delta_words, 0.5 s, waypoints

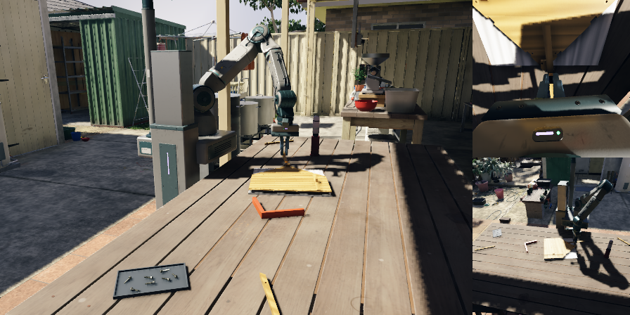R 199 375 1500, 0 100 1, -100 0 3, 7. Base. Camera 451, 0 25 97, 100 1 0

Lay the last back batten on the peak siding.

R left 90 up 11 near 177 cw 4 close 7 B500500500
